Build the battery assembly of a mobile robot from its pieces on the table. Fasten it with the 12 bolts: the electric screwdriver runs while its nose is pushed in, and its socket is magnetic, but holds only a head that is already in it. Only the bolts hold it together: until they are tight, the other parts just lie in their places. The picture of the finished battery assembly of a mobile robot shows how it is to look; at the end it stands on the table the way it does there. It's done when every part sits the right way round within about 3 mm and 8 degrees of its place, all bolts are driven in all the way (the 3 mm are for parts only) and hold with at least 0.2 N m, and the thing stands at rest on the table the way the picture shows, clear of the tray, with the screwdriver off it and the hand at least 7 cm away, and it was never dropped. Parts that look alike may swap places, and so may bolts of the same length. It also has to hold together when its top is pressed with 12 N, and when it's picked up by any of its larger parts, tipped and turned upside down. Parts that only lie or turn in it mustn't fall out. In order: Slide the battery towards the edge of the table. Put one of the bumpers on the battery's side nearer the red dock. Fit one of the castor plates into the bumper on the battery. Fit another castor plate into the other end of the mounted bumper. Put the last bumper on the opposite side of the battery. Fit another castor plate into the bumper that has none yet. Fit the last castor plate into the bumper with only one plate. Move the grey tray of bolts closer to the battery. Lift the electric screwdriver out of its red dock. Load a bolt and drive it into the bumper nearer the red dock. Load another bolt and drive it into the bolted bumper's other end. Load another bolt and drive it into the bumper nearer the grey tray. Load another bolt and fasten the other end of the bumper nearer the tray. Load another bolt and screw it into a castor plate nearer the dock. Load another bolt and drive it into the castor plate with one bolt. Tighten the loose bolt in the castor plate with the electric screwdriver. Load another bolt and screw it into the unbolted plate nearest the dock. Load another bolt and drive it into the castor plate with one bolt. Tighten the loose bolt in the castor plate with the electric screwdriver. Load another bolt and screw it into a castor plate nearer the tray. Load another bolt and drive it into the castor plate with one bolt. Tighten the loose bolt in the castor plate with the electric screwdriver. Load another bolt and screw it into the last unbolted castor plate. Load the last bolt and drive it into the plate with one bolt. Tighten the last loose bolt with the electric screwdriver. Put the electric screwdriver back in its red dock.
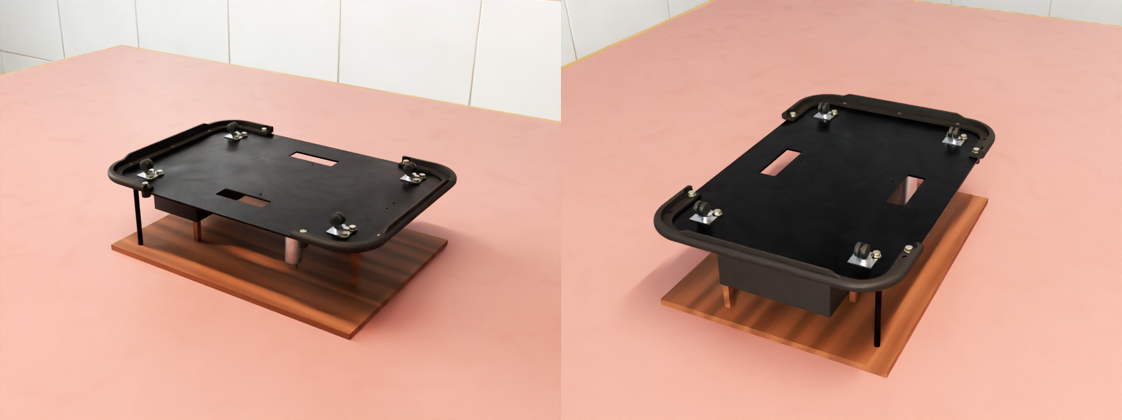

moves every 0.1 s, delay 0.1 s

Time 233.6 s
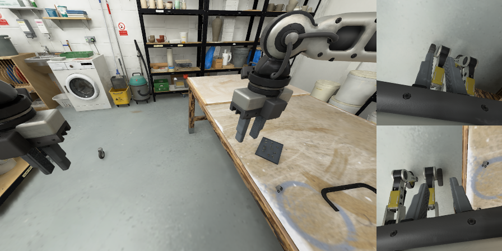C537 R545558312499600500595501532035e613504285 L435563292500600500594500535020e384514243 E489537

R508500497500502500500 L506500506500502500500 B500500479
R509500496500502500500 L507499507500503500500 B500500473
R509500496500503500500 L508500507500503500500 B501500468
R508500497500503500500 L508500506500503500500 B501500462
R508500497500503500500 L507500507 B500500456
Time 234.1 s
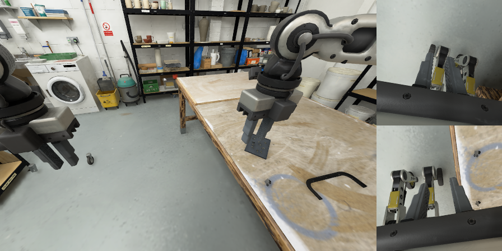C537 R549558310499600500596501527035e618507280 L438563295500600500595500530020e386512249 E489537

R509500496 L507500506500502500500 B500500450
R509500495500502499500 L508500505500503500500 B500500446
R507500496500503499500 L507500506500503500500 B500500441
R506500497 L506500506500502500500 B500500437
R507500497500502500500 L506500505501502500500 B500500433
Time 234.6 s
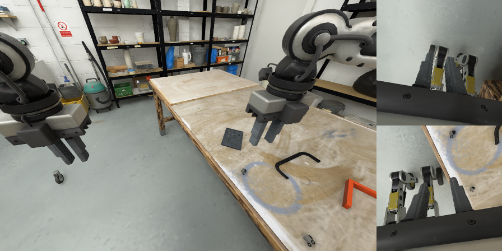C537 R554557308500600500597500523035e622509276 L442563299500600500597500525020e389511254 E489537

R507500497500502500500 L506500504501502500500e505496503 B500500429
R506500497500502500500e504502493 L505500503500502500500 B500500425
R505500497 L505499503 B500500423
R504499497500501500500 L504500503500501500500 B500500421
R503500498499502500500 L503501503500501500500 B500500419
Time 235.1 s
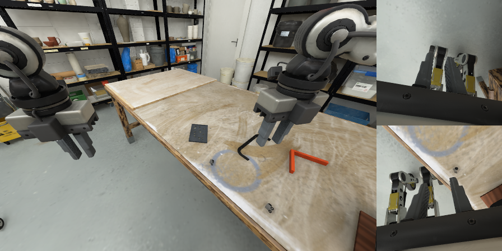C537 R557557306500600500598500520035e624510272 L445562301500600500597500522020e392509257 E489537

R503500498 L503500503500501500500 B500500417
R503500498 L503500502500501500500 B500500416
R502500499 B500500416
R501500500 L501500500501501500500 B500500416
B500500416
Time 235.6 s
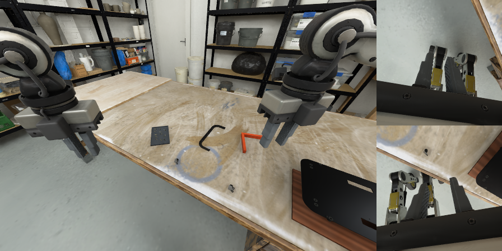C537 R558557305499600500598501518035e623511275 L446562302500600500598500520020e392509255 E489537

L500499500500500500500 B500500416
B500500418
R499500500 L499500499 B500500420
R497500501 L497500498500499500500 B500500422
R497500501 L497500498 B500500424
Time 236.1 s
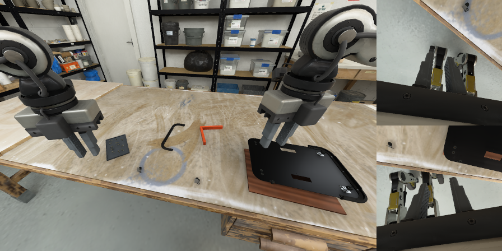C537 R558557305499600500598501518035e624511272 L446562302500600500598500521020e392509258 E489537

R497500502500499500500 L497500498500499500500 B500500428
R496500502500498500500 L496500497 B500500432
R495500503 L495500496501498500500 B500500435
R495500503500499500500 L495500496 B500500439
R494500503500498500500 L495500496500498500500 B500500444
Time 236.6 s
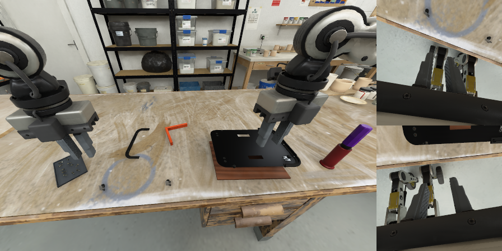C537 R556557307499600500598501520035e622509274 L444562300499600501597500523020e390509255 E489537

R493500503500498500500 L494500496 B500500449
R493500503500498500500 L494500495500498500500 B500500454
R493500503500497500500 L494500495500497500500 B500500459
R493499504 L493500494 B500500465
R492499504501498500500 L493500494500498500500 B500500471
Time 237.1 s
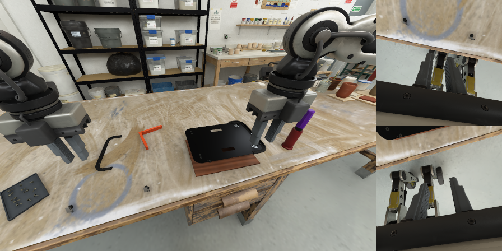C537 R552557308499600499597501525035e619507279 L441562298499600500596500527020e388511250 E489537

R491500504501497500500 L493500494500497500500 B500500477
R491500504500497500500 L492500493500497500500 B500500483
R491500504500497500500 L492500493500497500500 B500500490
R491500503500497500500 L492500493500497500500 B500500496
R491500503500498500500 L493501494500498500500
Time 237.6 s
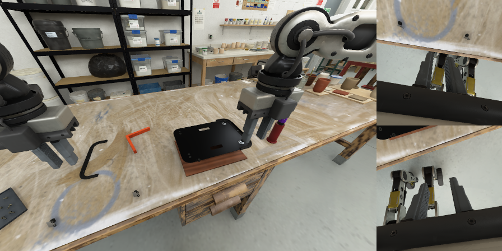C537 R547557311499600500596501530035e614505284 L436562294499600500595500532020e385512243 E489537

R493500503500498500500 L495501495500498500500
R496500502 L497500497
hold
hold
L500500499
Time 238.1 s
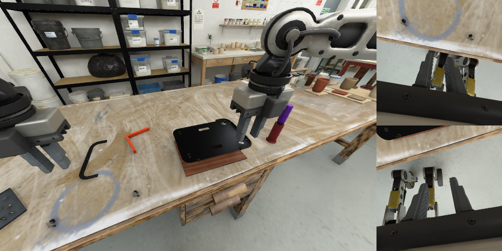C537 R545557312499600500595501532035e612504285 L435562292499600500594500534020e384513241 E489537

hold
hold
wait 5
E510499
E535496
E565492
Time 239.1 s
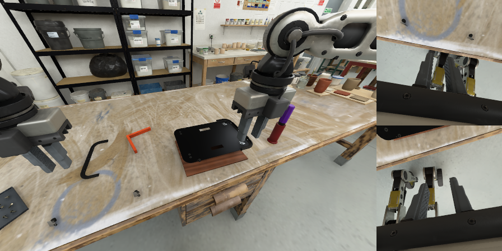C536 R552557308499600500597501524035e617504277 L440562297499600501596500527020e385513251 E494536

E585490
E585490
E562493
hold
hold
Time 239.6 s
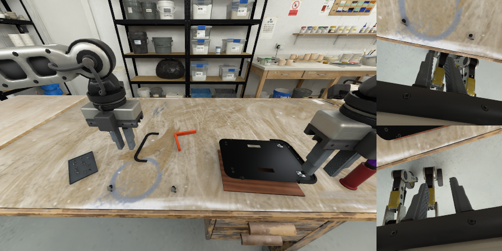C534 R576558288499600500600501490035e627505237 L467563315500600501600500493020e400514290 E513534

hold
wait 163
L500500500500500500520
L498505507
L495512516
L493519525
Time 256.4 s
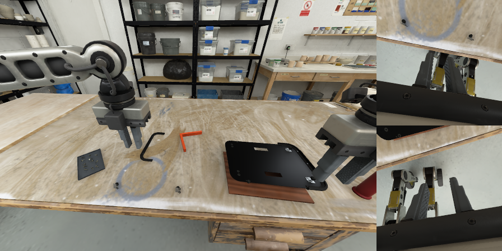C534 R577558287499600500599501489035e627505235 L468564318500600501600500491020e401516292 E514534

L492523530500501500500
L492525533
L491525534
L491525534
L491525534501501500500
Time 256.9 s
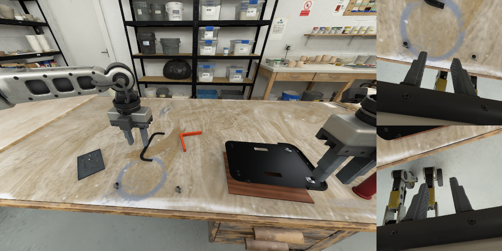C534 R577558287499600500599501489035e627505235 L463577335500600500600500491040e404521296 E514534

L491524534
L491524534500501500500e512505511
L491524534
L491524534
L491524534
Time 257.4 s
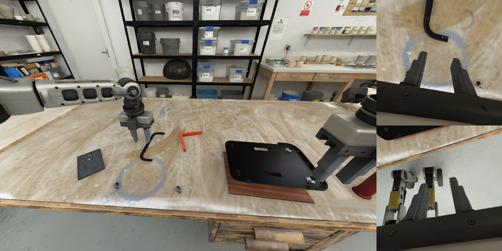C534 R577558287499600500599501489035e627505235 L458591354499600499599501489040e411525303 E514534

L491525534501501500500
L492525534
L492524534
L493520530
L494516524501501500500
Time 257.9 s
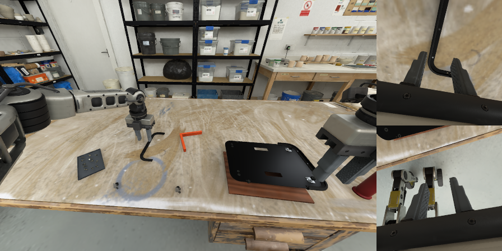C534 R577558287500600500599501489035e627505235 L453604372499600499599501488040e423533310 E514534

L497509514
L499503505
hold
L500500500
hold
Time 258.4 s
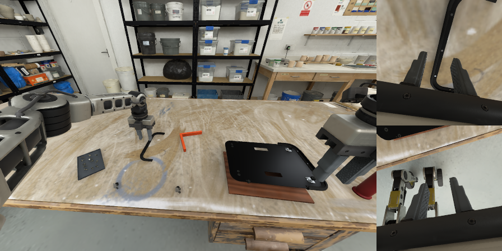C534 R577558287499600500599501489035e627505235 L452608377499600500599501487040e426535312 E514534

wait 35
L500501500500500500490
L501508501
L501517501
L501520501
L501518501
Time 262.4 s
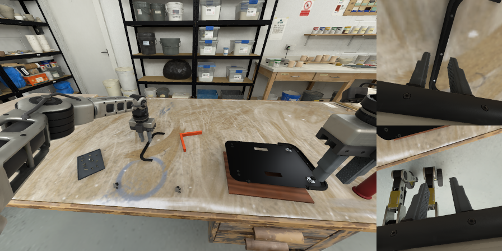C534 R577558287499600500599501489035e627505235 L452614377499600500599501487030e428539312 E514534

L502514501
L501510500
L500505500
hold
hold
L499502500500500500470
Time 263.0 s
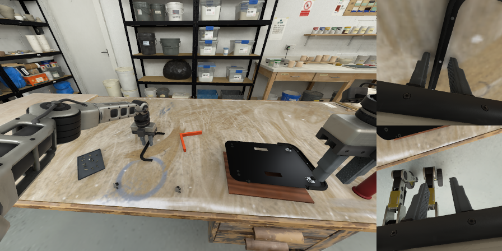C534 R577558287499600500599501489035e627505235 L453618377500600500599501487030e429541313 E514534

hold
hold
hold
hold
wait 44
L498497500
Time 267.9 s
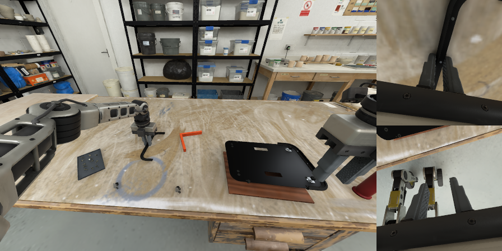C534 R577558287499600500599501489035e627505235 L453618377500600500599500487013e429541313 E514534

L498485500
L504473498
L513467494
L523470490
L532478486
